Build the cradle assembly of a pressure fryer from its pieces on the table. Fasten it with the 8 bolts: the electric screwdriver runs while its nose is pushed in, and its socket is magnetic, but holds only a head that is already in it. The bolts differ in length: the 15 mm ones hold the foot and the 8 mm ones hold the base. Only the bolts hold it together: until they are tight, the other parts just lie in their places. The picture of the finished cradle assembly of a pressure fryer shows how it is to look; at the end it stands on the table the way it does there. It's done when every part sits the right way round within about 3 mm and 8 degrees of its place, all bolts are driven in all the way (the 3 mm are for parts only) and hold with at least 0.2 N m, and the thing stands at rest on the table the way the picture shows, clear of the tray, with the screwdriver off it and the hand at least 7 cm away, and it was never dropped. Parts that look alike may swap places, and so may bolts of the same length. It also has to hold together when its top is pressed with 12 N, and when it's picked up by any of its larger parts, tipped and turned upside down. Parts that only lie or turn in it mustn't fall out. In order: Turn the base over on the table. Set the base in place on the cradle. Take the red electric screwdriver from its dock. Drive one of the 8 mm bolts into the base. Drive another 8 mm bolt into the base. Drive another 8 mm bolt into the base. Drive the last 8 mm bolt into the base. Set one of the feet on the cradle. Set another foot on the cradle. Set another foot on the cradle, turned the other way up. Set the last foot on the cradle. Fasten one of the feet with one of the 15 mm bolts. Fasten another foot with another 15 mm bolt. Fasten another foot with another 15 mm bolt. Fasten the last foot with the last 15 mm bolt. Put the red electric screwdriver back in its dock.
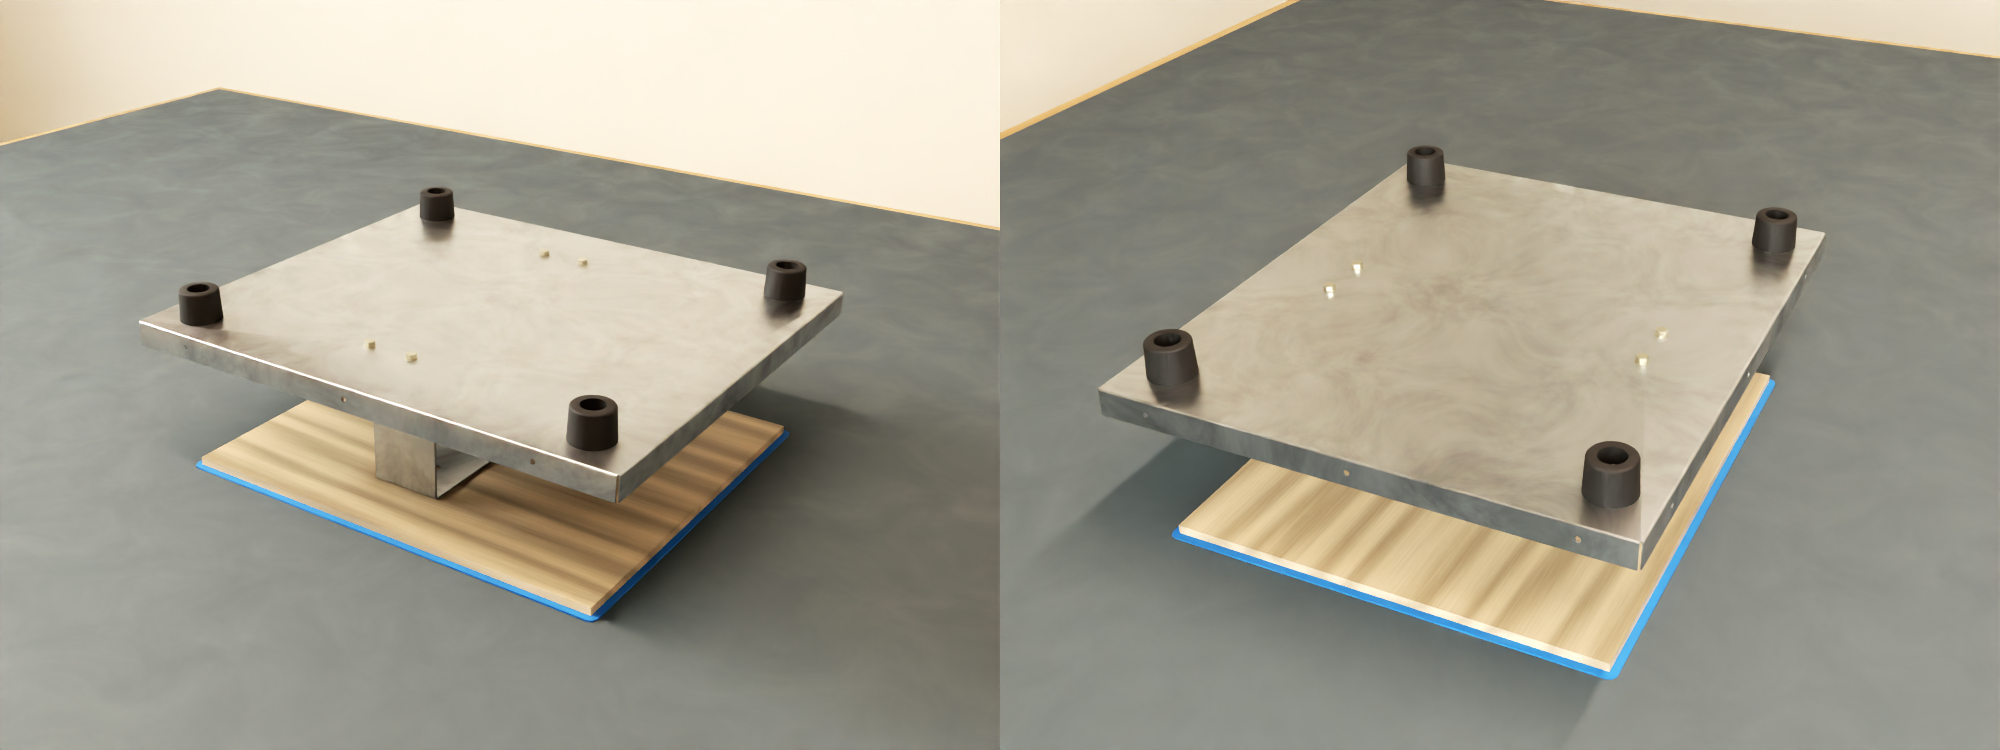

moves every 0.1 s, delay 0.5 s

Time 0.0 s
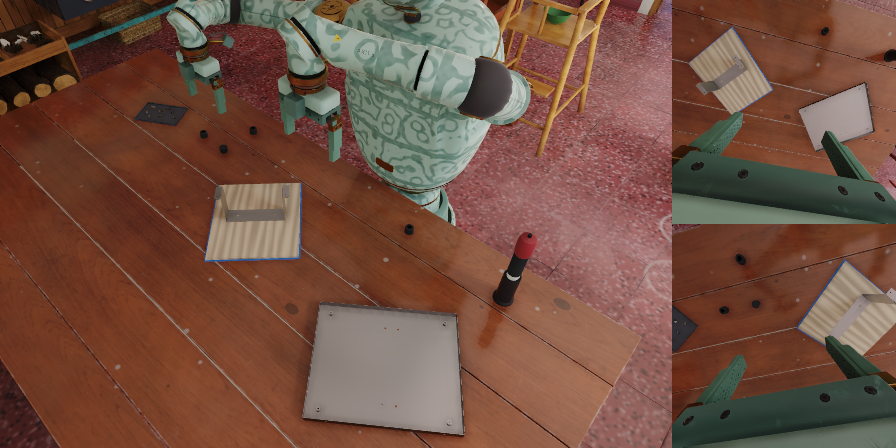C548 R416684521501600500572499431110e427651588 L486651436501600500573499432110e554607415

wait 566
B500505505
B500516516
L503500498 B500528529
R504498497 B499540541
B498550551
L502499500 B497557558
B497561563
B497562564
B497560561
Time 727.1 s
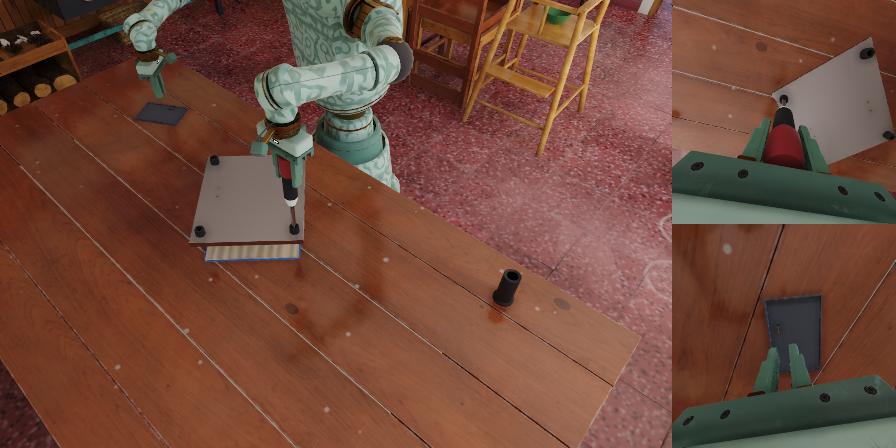C548 R356731598501600500488500401015e380670666 L472679442499600500424499565037e528636487

hold
hold
hold
hold
hold
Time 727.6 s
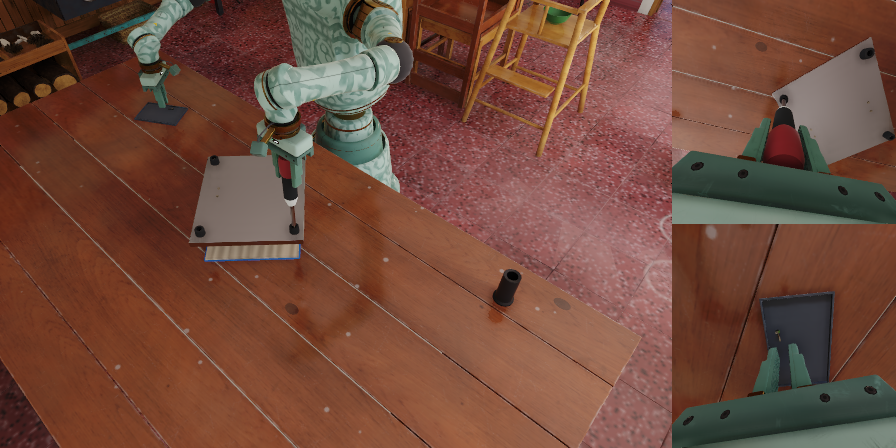C548 R356737599501600500488500401015e381673666 L472679442499600500424499565037e528636487

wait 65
R502501501 L500499500
R504504501 L500500500
R505507502500500500497 L500501500
R505507502 L499501500
R504506501 L499501500
R503506501 L500501501
R501505501 L501500500
R500504500 L502499500
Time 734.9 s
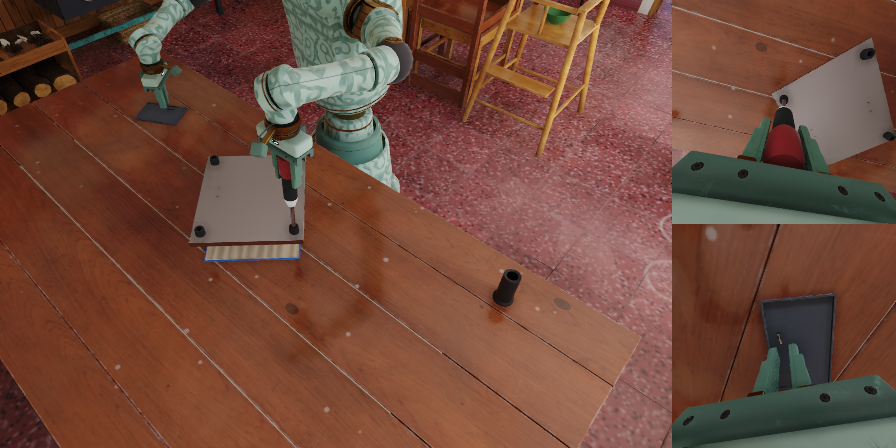C548 R357739599501600500488500401012e381674666 L472680441499600500424499565037e527636487

R500503499500500500503 L502499500
R500501500 L502499502
R500499501500500501497 L500499502
L498499502
R500500500500500500497 L498500500
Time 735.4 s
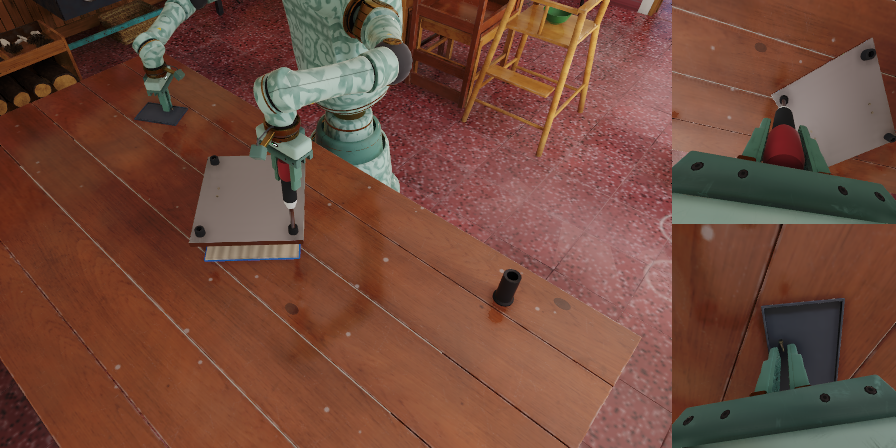C548 R358742599501600500488500401012e382675666 L472681441499600500424499565037e527637487

L499499499
L501499499
L502499499
L502499500
hold
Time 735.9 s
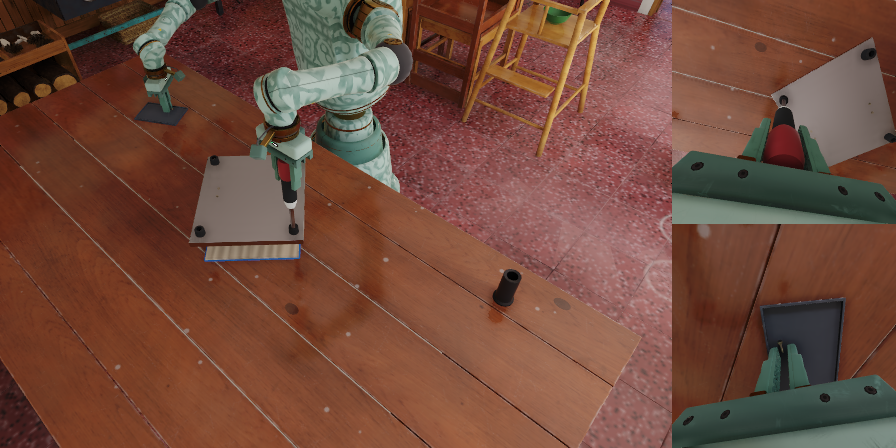C548 R358743599500600500488500401011e382676666 L472681441499600500424500565037e527637487

L500499501
hold
hold
hold
hold
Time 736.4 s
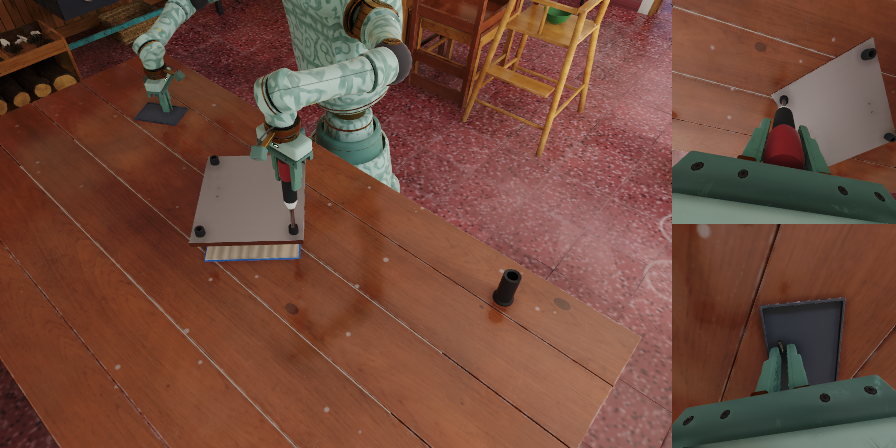C548 R358743599500600500488500401010e382676666 L472681441499600501424499565037e527637487

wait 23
R501499500499500500497
L500500500
R500500501500500500497 L500501500
L499503500
R500500500 L500505500
L500504500
L501504500
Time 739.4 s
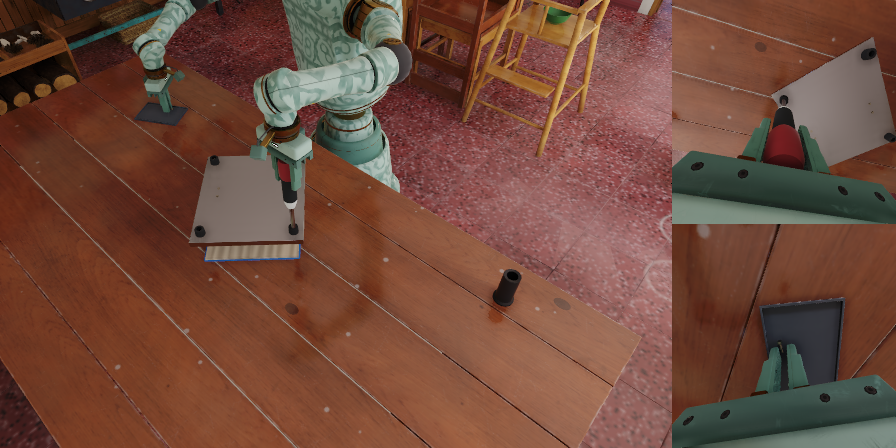C548 R358743599500600499488500401005e382676666 L472681441499600501424499565037e527637487

R500500500500500500507
L500504500
R500497500
R500493500 L500504500
R500492496 L501504500
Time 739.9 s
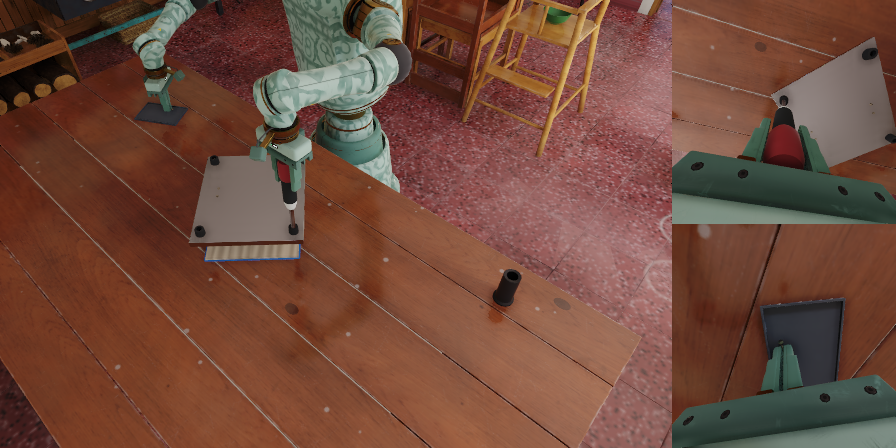C548 R358743599500600500488500401002e382676666 L472681441499600500424499565037e527637487

R499494490
R498498488 L501504500
R498503492
R499506496
R500506499500500500514 L501504501
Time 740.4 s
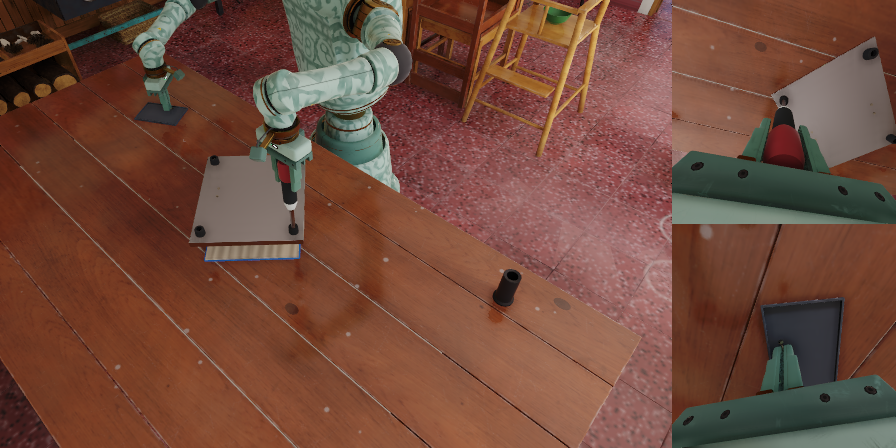C548 R358741599500600500488500401002e382675666 L472682441500600500424500565037e527637487

R501504500500500500513
hold
hold
hold
hold
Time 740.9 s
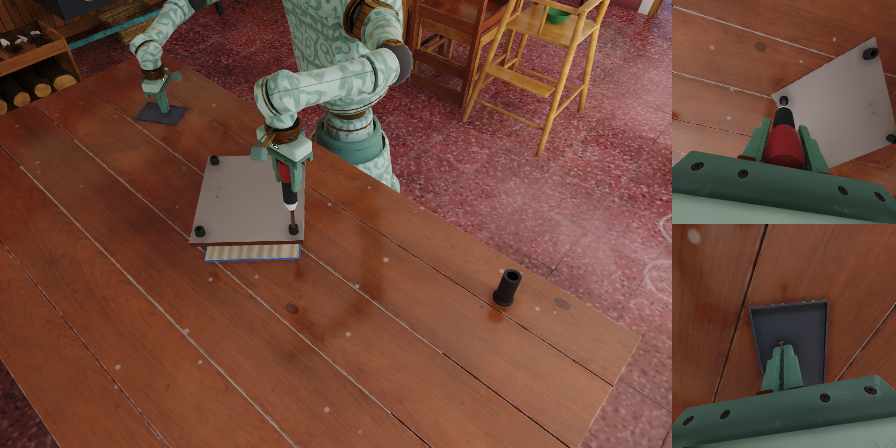C548 R357742595501600500488500401002e382675662 L472682441499600500424500565037e528637487

hold
L500504500
hold
R500496500
R500491501500500500497
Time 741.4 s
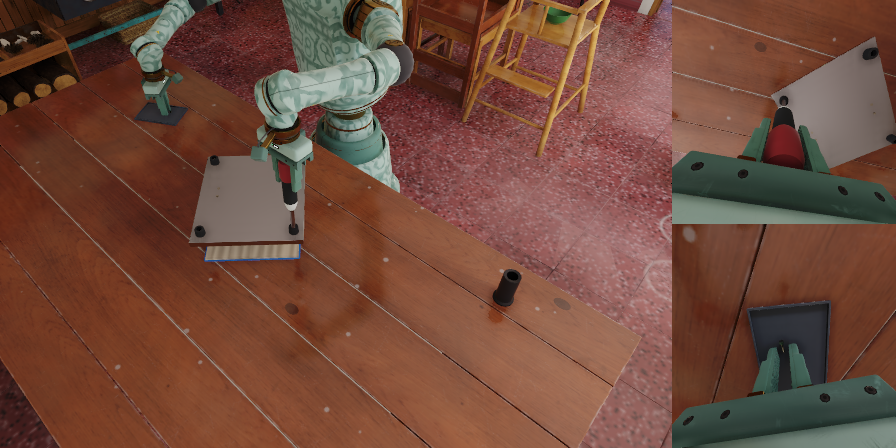C548 R357743595501600500488500401015e382676662 L472682441499600500424500565037e528638487

R499488501 L500504500
R497489501500500500497
R497492501
L501504499
R500499500
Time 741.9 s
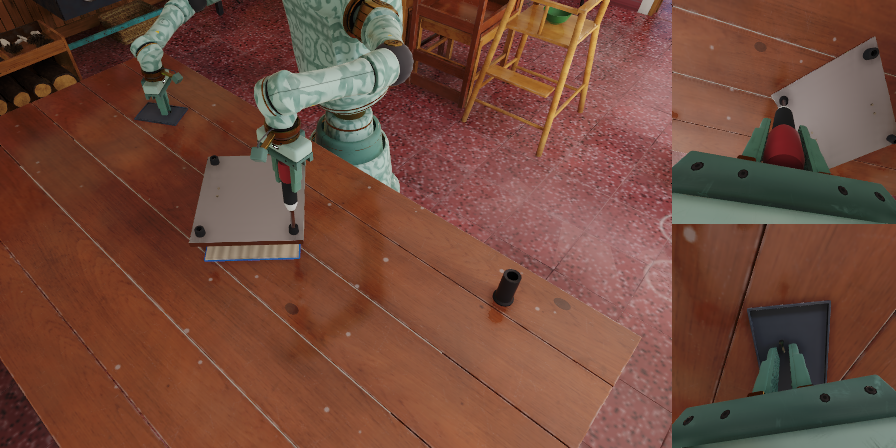C548 R357741595501600500488500401015e382675662 L472682441499600500424500565037e528638487

L501503500
L500503501
hold
hold
L500504500
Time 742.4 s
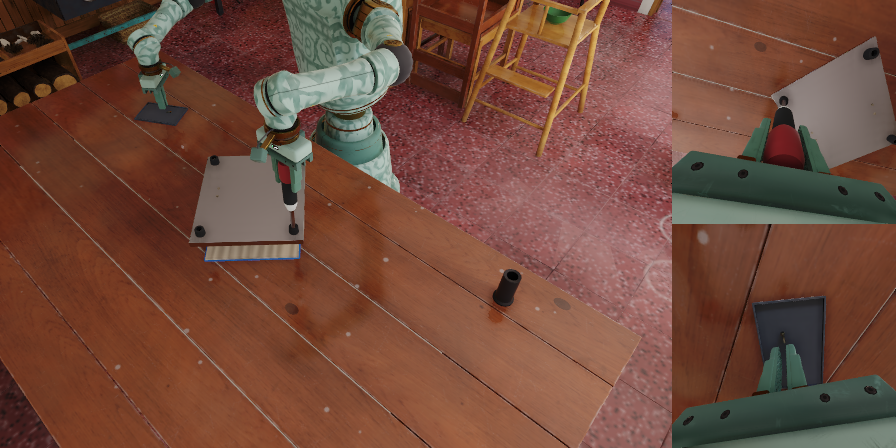C548 R356738596501600500488500401008e381673663 L472682441499600500424499565037e528638487

L500504501
hold
L501504501
L501504500
hold
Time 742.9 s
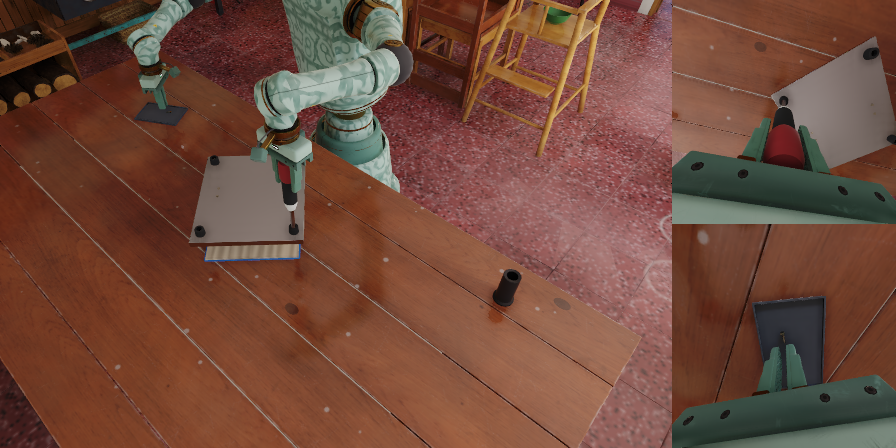C548 R356737596501600500488500401008e381673663 L472683441499600500424500565037e528638487

hold
hold
hold
hold
hold
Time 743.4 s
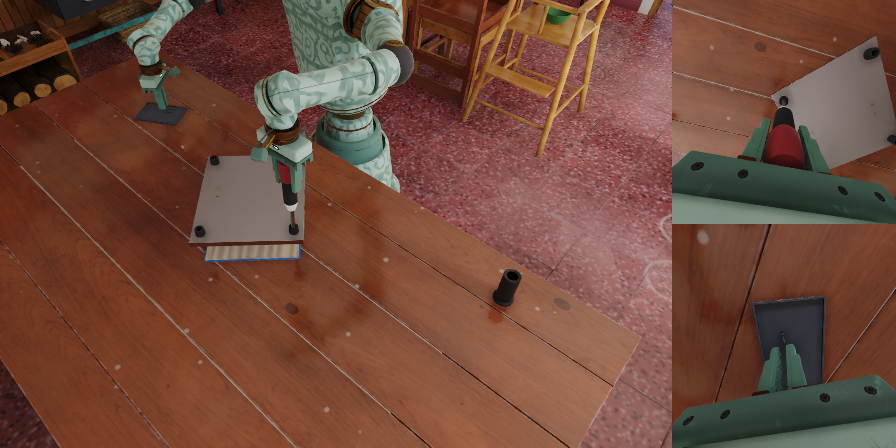C548 R356737596501600500488500401008e381673663 L472683441499600500424500565037e528638487

hold
hold
hold
hold
hold
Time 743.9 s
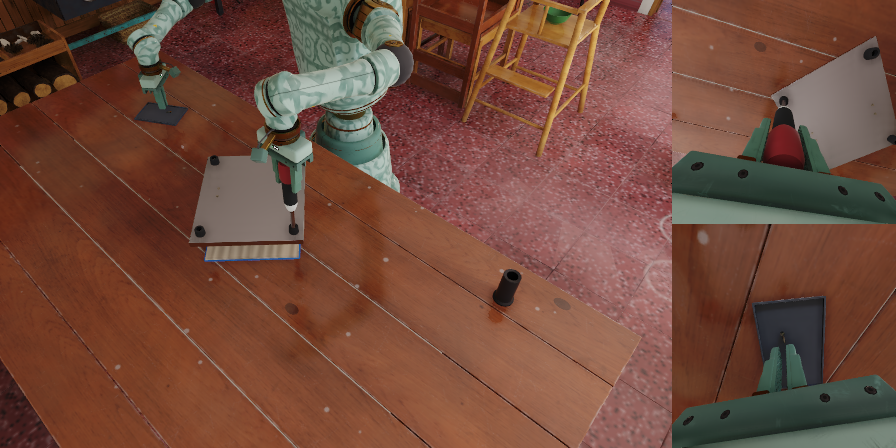C548 R356738596501600500488500401008e381673663 L472683441499600500424500565037e528638487

hold
hold
hold
hold
hold
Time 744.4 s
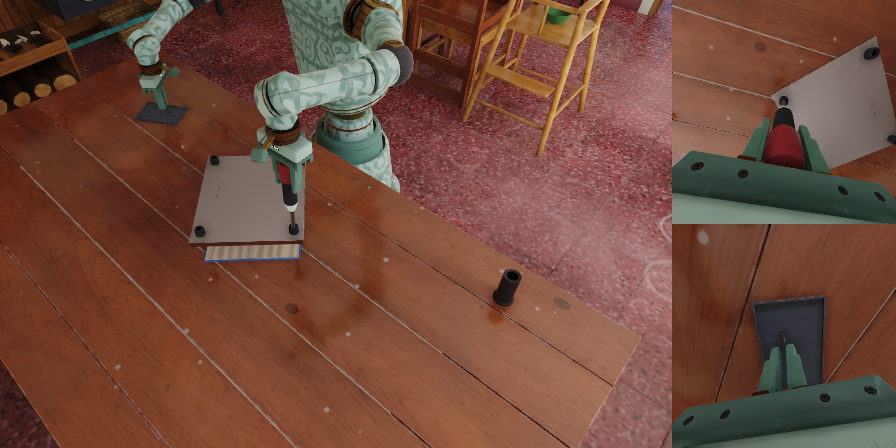C548 R356738596501600500488500401008e381673663 L472683441499600500424499565037e528638487

hold
hold
hold
hold
hold
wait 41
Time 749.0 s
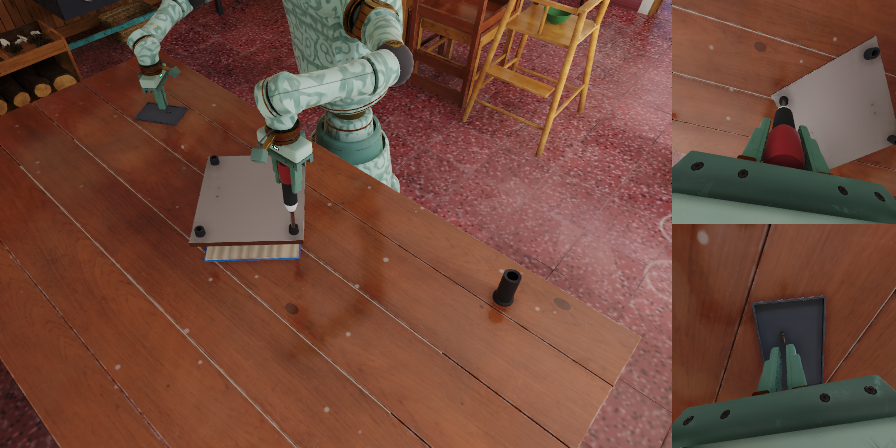C548 R356738596501600500488500401008e381673663 L472683441499600500424500565037e528638487

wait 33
R501502499 L500500500
R503505498 L500495499
R504507498 L500490499
R504507499 L501486499
R503506500 L499478504
R501506501 L496474510
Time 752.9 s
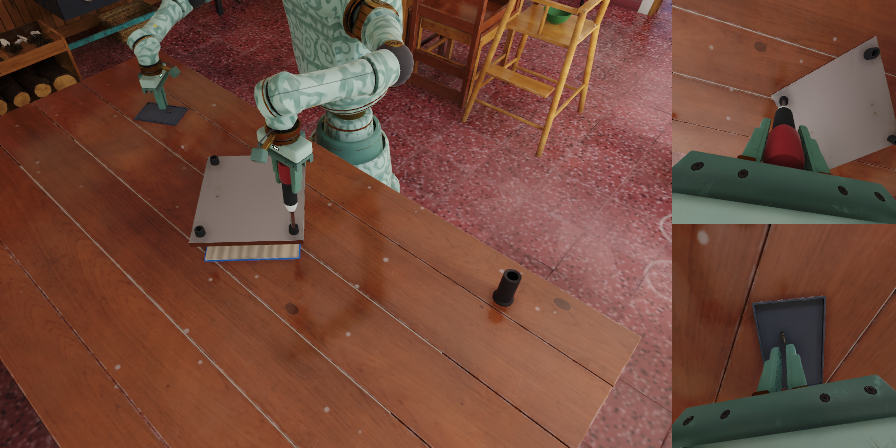C548 R356738596501600500488500401008e381673663 L472683441499600500424500565037e528638487

R500506500 L488475523
R501505500 L481479537
L477482544
L476483546
L476484546
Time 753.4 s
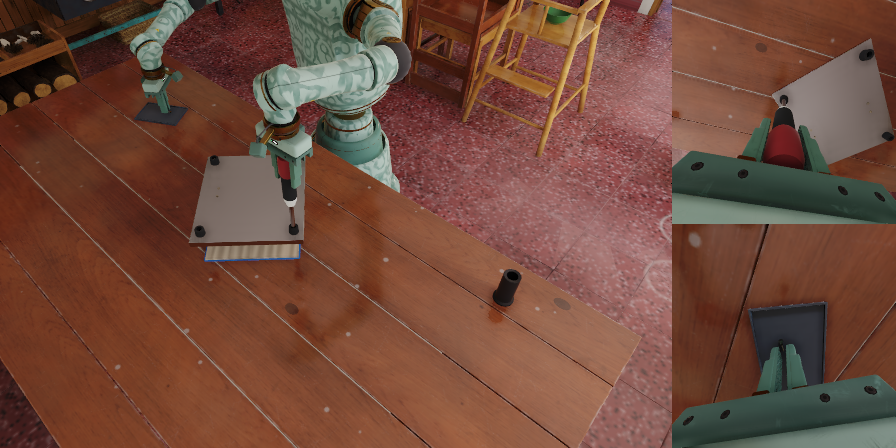C548 R358741595501600500488500401008e382675662 L471676442499600500424499565037e527634488

L476483548
L475482548
L474482547
L475485545
L476487544
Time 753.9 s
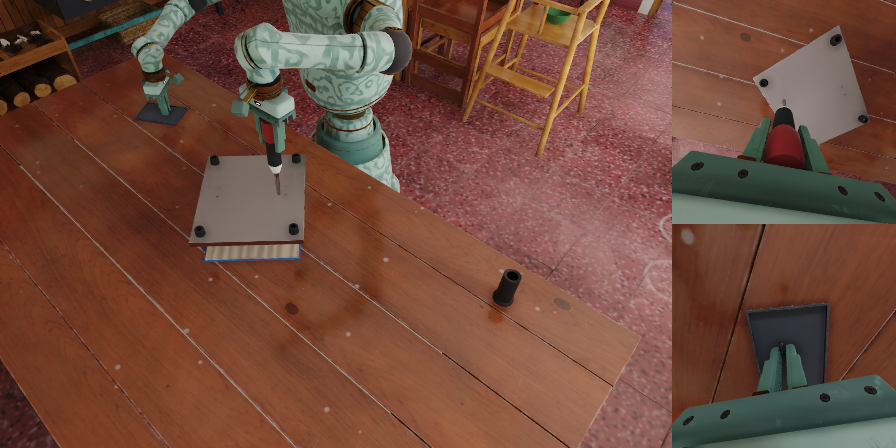C548 R357743595500600500488500401008e382676662 L461667462499600500424500565037e525630489

L477491545
L477495546
L476498547
L473500549
L471500549
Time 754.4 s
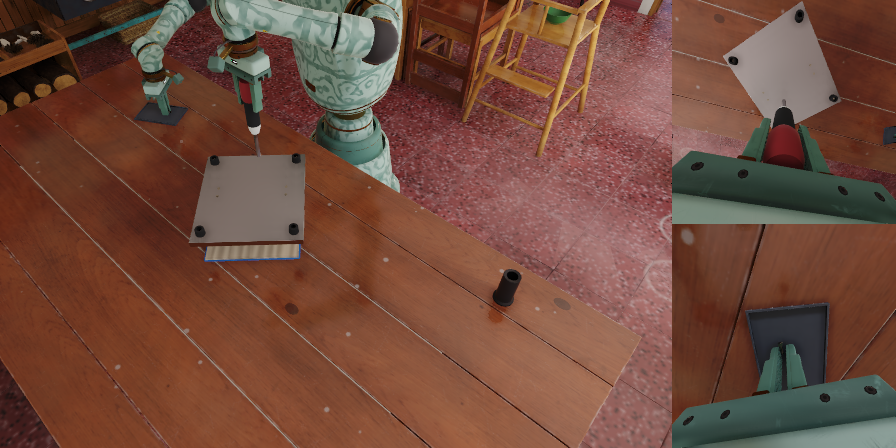C548 R357743595500600500488500401008e382676662 L449659483499600500424500565037e518626491

L472500548e462503512
Re501503499 L472500548
L472500547e462501519
L472502547
R500501500 L474497547
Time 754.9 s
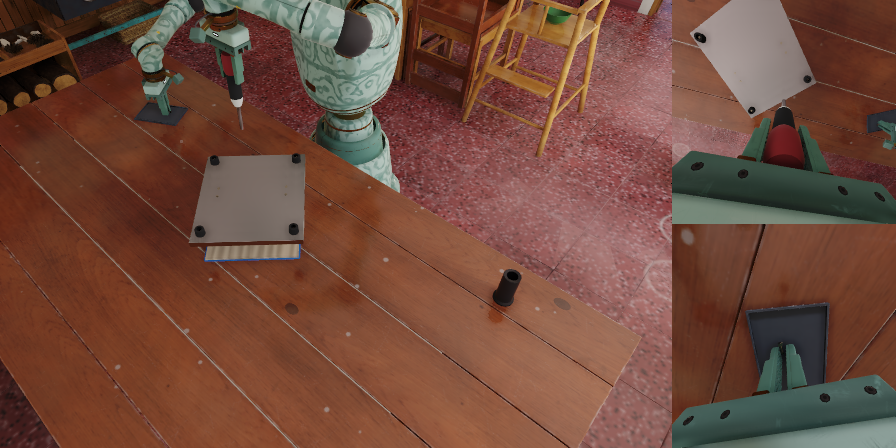C548 R357743595500600500488500401008e382676662 L436657508499600500424500565037e504624494

L475499547
L473499545
L474500544
L477500542
L482500532
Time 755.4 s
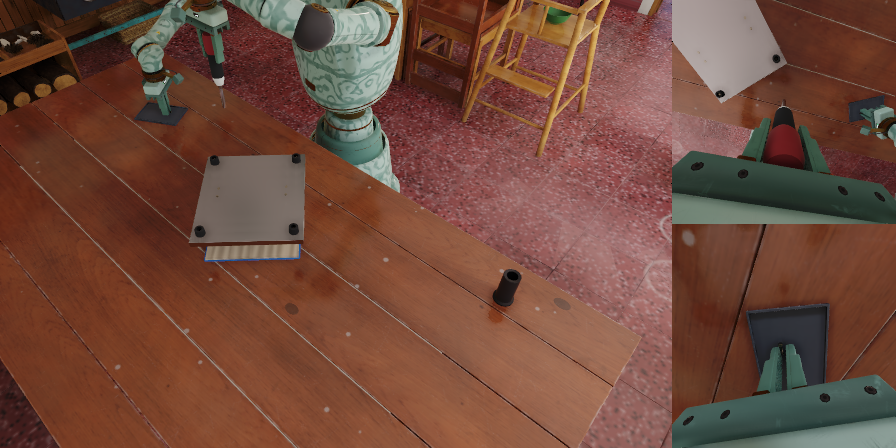C548 R358743595501600500488500401008e383676662 L420658535500600500424500565037e481624506

L488499520
L494499509
L498499503
hold
hold
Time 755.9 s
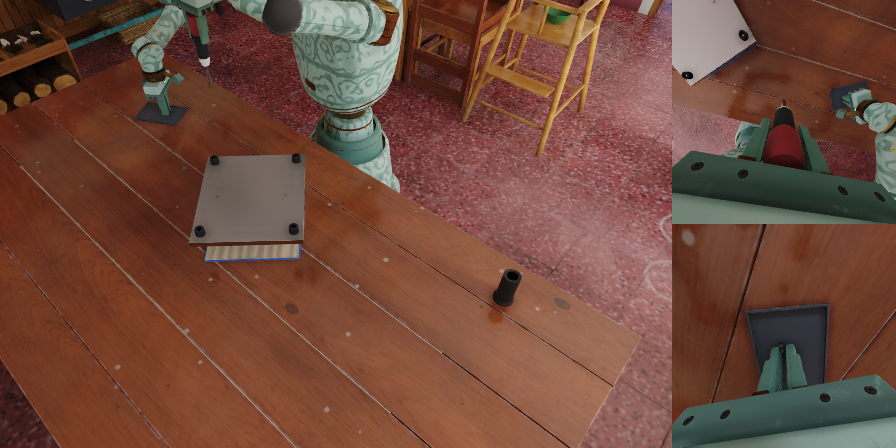C548 R358743595501600500488500401008e383676661 L407658558500600500424500565037e466623522

hold
hold
hold
hold
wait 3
R500501502
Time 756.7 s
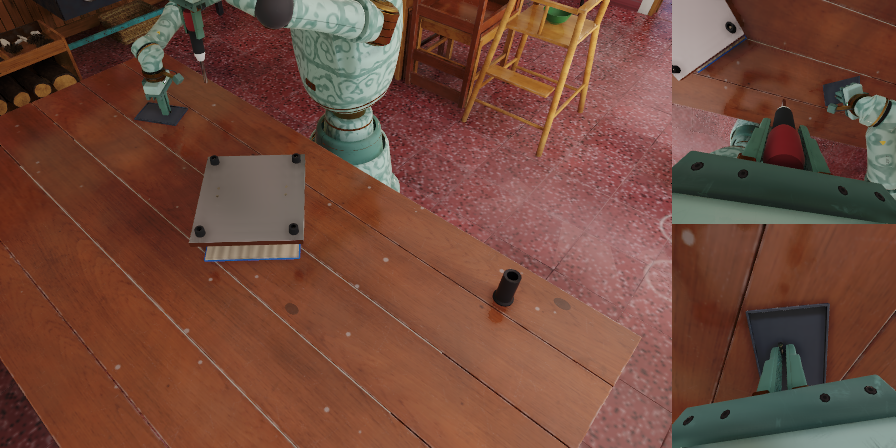C548 R358743595501600500488500401008e382676662 L405658561499600500424499565037e464623524

R500501503500500500497
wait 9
R500500501
R501495502
R502489501499501499500
R505480497495503494500
R509473492491506488500
R515465487486509481500
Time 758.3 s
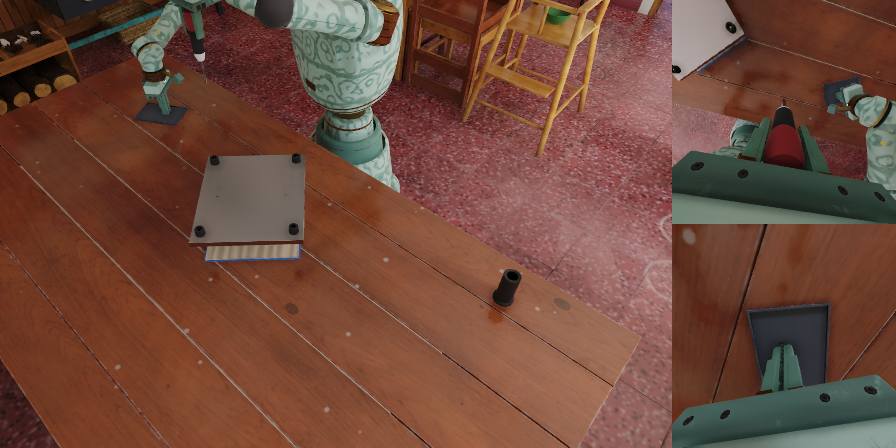C548 R358743595501600499488499401002e382676662 L405658561499600500424499565037e464623524

R519460484483512475500e499504510
R521456483482513471500
R523454483482512470500
R525454482483511469500
R528458481484510467500
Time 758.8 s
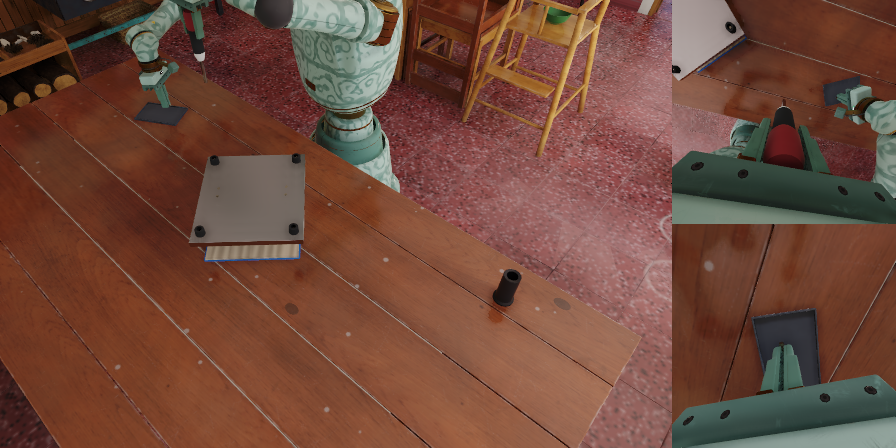C548 R360734593512599490481492402002e382674664 L405658561499600500424499565037e464623524

R533467478485509466500
R537476476486508465500
R541483474487506465500
R541488474488505466500
R536492476491503474500
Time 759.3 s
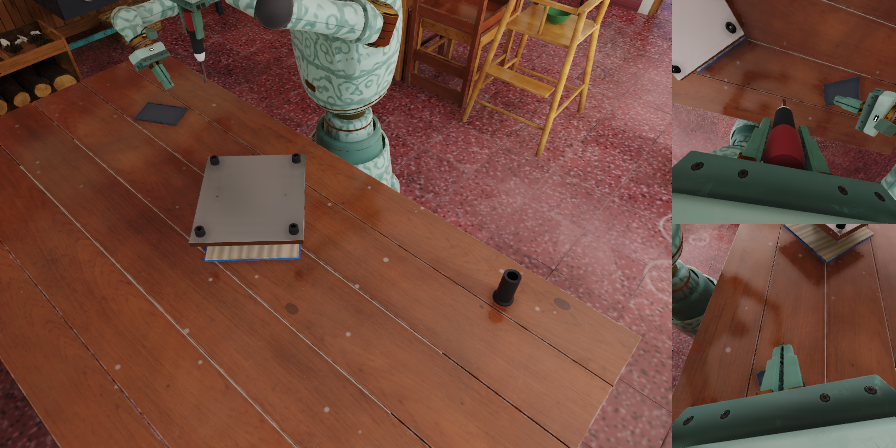C548 R374708582556567452450481415002e383678668 L405658561499600500424499565037e464623524

R532495478494502483500e520529488
R530497479497501492500
R528499480
R522499483
R515500488
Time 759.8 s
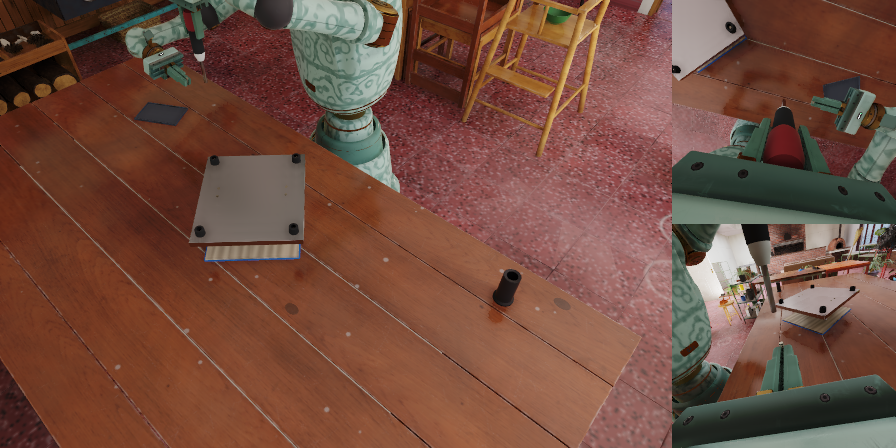C548 R391700571574520436435497424002e390693666 L405658561499600500424499565037e464623524

R508499495
hold
hold
hold
hold
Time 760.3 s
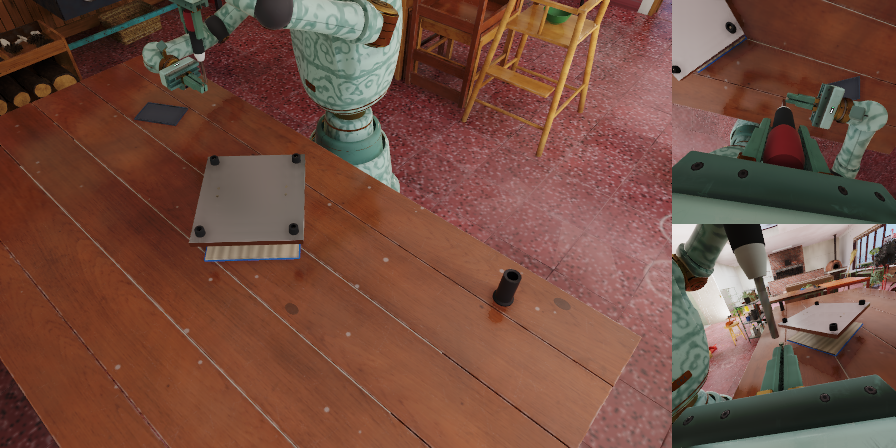C548 R405699560575509435435501424002e397703659 L405658561499600500424499565037e464623524

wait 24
B501501499
B504503495
B508505489
R500500499 B512507484
B515510480
B517512477
B520513474
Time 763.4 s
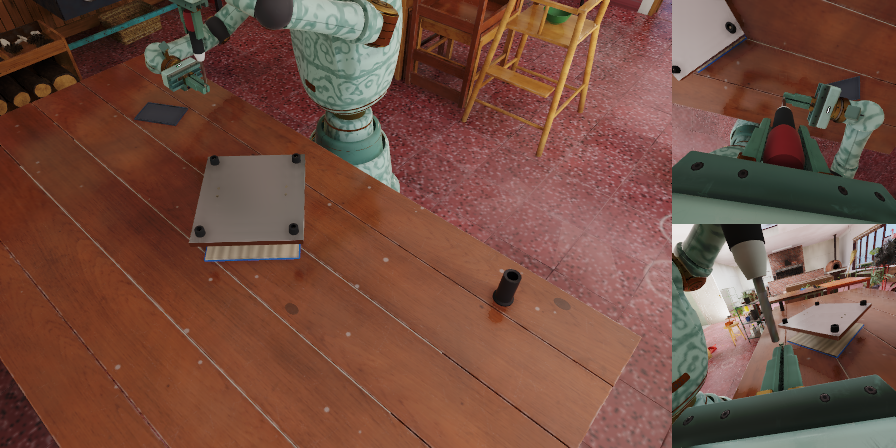C548 R405698560575509435434501425002e397703659 L405658561499600500424499565037e463623523

B521513473
B522514472
B521514472
B520513474
B518511477
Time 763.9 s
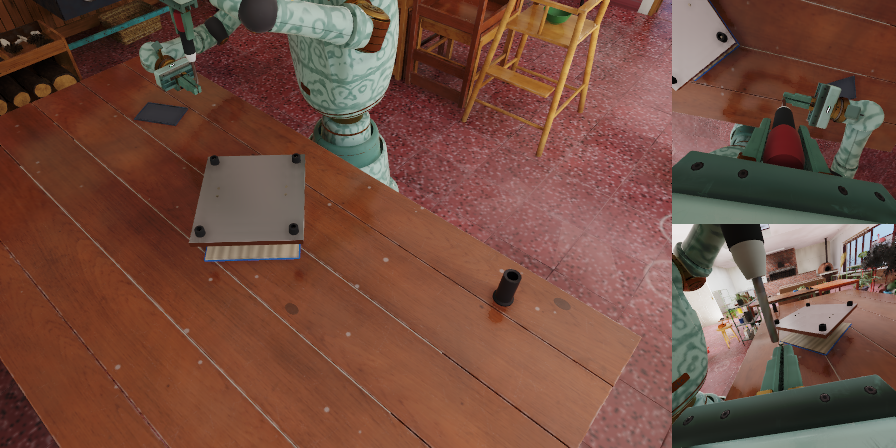C548 R397699559570509430429501429002e396703658 L397658560499600500429499570037e452623518

B515510480
B511508485
B508505489
hold
hold
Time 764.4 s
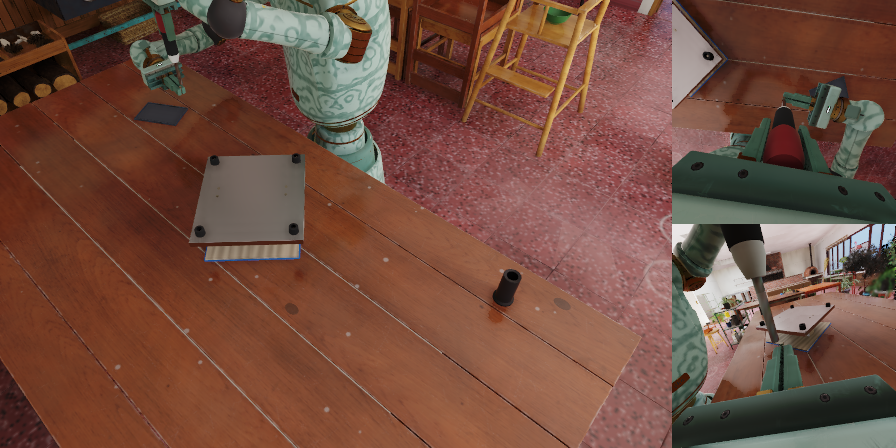C548 R385699558563509423423501437002e394703658 L385658560499600501436499577037e436623513

hold
hold
hold
hold
hold
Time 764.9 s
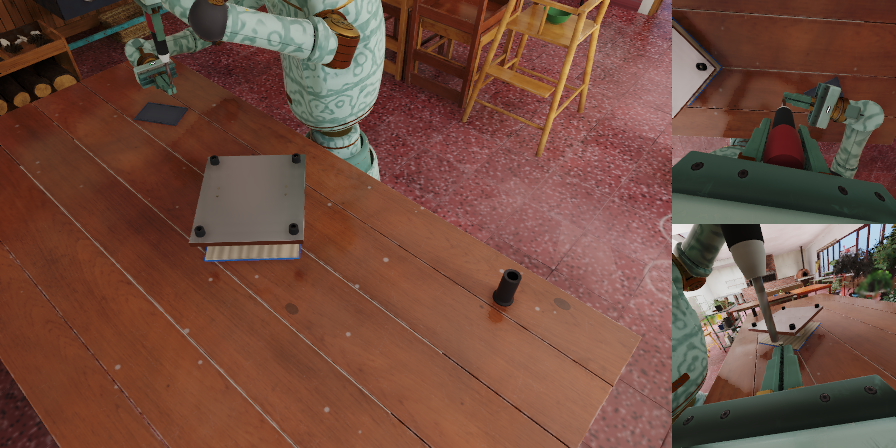C548 R380699559560509420420501440002e393703658 L380659561499600501439499580037e431623512

hold
hold
hold
hold
hold
hold
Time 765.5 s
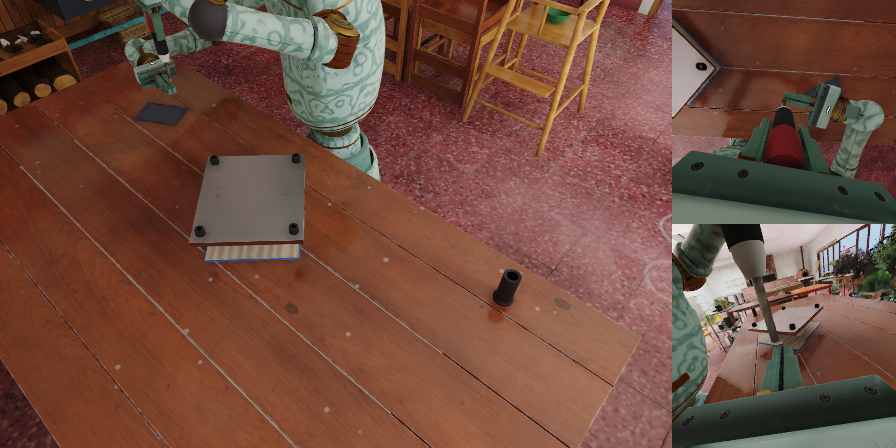C548 R381699559560509420420501440002e393703658 L381658561499600501439499580037e431623512

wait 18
L500499500
L499500498
L498502497
L499502498
L500502500
L500502501
L500502501
L501503500
R501497500 L501504500
L501504500
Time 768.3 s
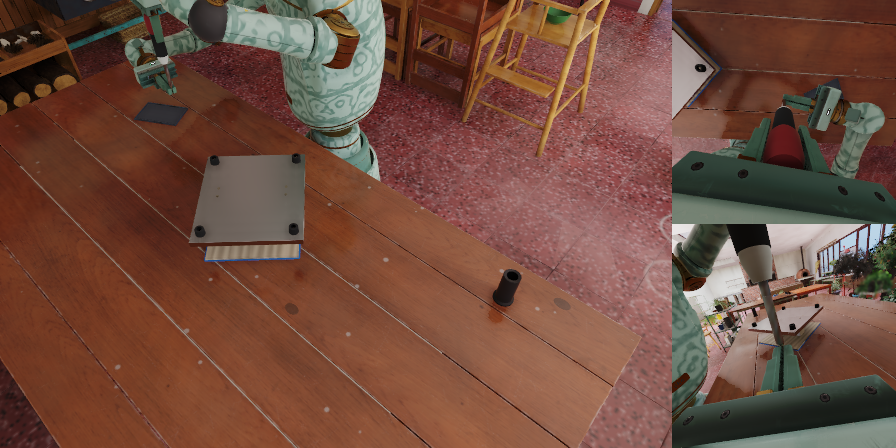C548 R381699559560509420420501440002e393703658 L380660560499600501439499579037e430624511

L501503501
L501503501
hold
R501497500498500499500
R501496500497500498500 L500502500
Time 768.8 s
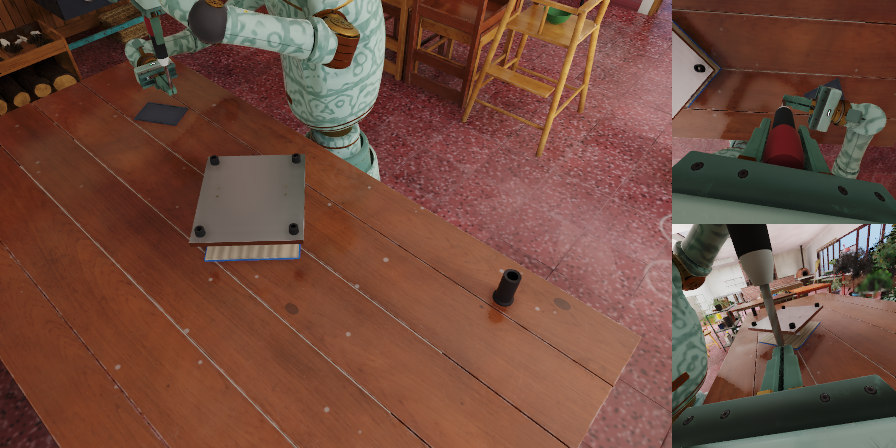C548 R381699559560510421420501440003e393703658 L380661560499600500439499580037e430625511

R501496500497500498500
R501496500498500498500
R501497500497500498500 L501502501
hold
L501499500
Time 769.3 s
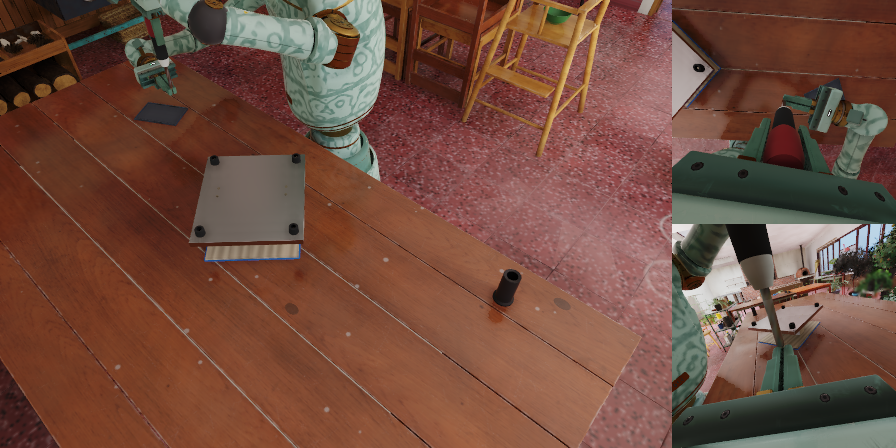C548 R381699559560509420420501440002e394703658 L380661560499600500439499579037e430625511

L501497500
hold
hold
hold
hold
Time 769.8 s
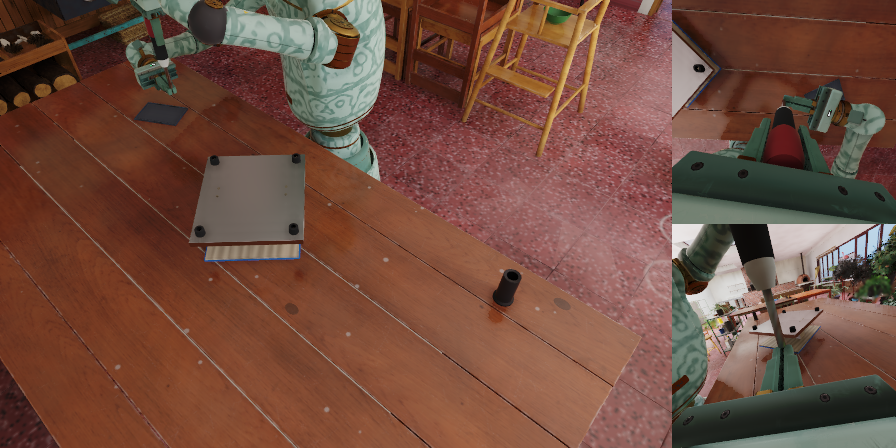C548 R380699559560505420420501440003e394704657 L380662560499600500439500579037e430625511

hold
hold
R501498500
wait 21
R501499500499500499507
L501499501
hold
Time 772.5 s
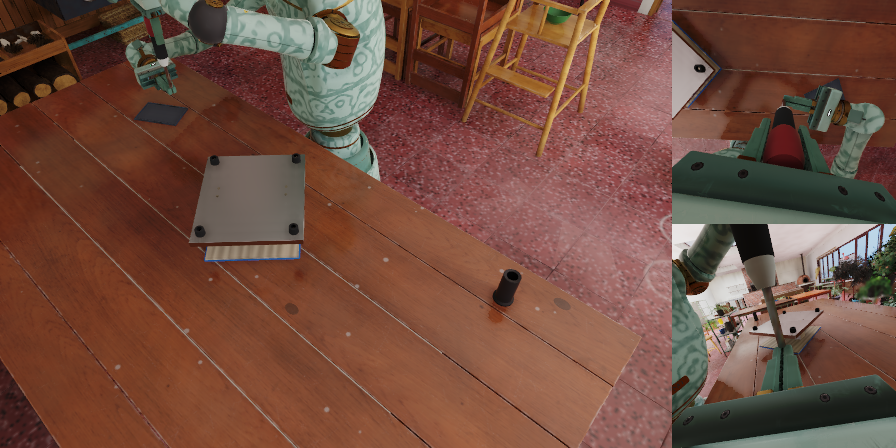C548 R381698559560505420420501440002e394704657 L380661560499600500439499579037e430625511

hold
hold
R501499500 L501498500
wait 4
R499499503 L501495501
R496498508 L502490501
R490496518 L504486495
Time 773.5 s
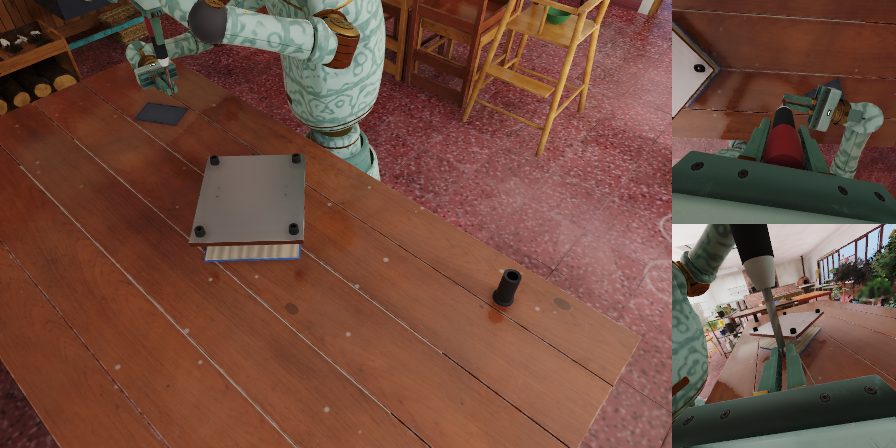C548 R381698559560504420420501440008e395704657 L380661560499600500439499580037e430625511

R485493531 L507488484
R485489540 L510491471
R491484545 L514495461
R496481548 L516497454
R498481550 L517498452
R498481550 L517499451
R498481551500499500500 L518500450
